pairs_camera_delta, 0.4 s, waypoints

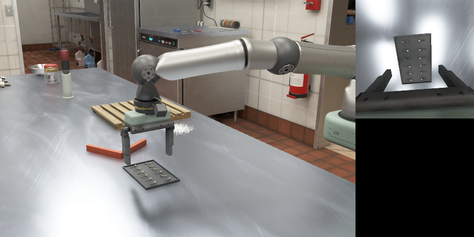R -76 95 1038, 0 95 30, -86 15 -48, 110. Base. Camera 455, 0 -95 -30

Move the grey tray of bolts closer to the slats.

position x=+4 y=+43 z=+5
